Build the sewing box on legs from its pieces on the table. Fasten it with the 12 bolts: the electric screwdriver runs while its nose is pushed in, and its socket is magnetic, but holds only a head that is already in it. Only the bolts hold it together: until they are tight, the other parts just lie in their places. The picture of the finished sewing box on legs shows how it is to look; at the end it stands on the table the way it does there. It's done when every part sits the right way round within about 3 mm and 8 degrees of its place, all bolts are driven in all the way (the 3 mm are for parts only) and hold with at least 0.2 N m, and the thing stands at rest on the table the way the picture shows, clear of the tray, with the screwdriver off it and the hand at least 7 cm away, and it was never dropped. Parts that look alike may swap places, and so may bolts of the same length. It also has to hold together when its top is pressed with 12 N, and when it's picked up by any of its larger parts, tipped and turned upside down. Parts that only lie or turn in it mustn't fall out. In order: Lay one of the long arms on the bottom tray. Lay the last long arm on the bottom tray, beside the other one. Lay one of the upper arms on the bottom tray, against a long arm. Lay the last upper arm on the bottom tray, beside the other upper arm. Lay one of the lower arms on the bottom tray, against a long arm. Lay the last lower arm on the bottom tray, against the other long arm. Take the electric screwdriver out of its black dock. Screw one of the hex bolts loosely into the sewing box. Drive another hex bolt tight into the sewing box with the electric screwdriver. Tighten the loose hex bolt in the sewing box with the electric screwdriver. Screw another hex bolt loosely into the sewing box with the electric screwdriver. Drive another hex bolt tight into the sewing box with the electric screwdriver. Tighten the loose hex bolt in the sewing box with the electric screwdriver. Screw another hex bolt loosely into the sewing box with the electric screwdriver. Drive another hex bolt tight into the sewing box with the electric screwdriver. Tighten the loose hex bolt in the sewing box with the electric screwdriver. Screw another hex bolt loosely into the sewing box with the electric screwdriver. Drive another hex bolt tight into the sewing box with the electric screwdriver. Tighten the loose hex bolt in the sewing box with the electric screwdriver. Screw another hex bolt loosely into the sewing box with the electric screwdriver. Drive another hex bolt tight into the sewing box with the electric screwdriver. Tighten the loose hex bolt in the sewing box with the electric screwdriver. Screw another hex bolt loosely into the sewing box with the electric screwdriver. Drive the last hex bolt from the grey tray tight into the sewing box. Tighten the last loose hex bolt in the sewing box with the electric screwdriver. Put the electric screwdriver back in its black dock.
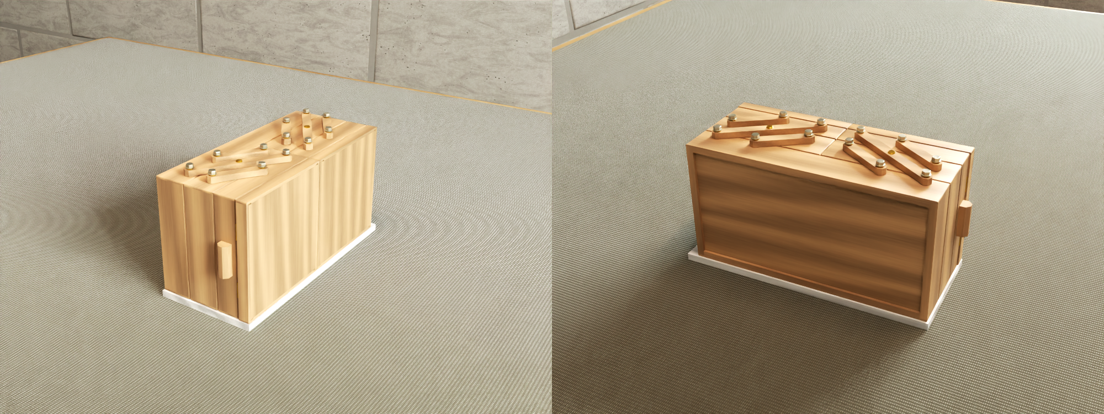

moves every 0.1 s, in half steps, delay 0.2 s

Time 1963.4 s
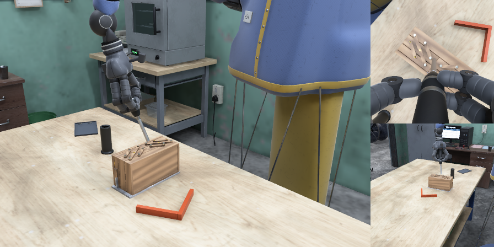C522 R461587504527596498484502401015t500477659i515515658m485513660e428467610

hold
R502496498
hold
hold
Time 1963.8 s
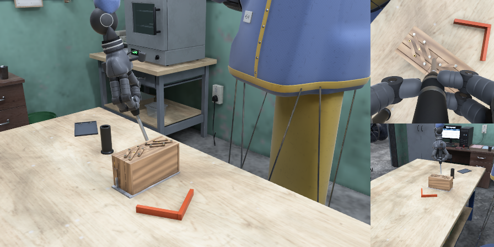C522 R461587504527596498484503401015t500477659i515515658m485513660e428467610

hold
hold
hold
hold
hold
hold
hold
hold
hold
hold
hold
hold
hold
hold
hold
hold
hold
hold
hold
hold
hold
hold
hold
hold
hold
hold
Rm500491495
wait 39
R504496500500498500500
R508496500498490504500
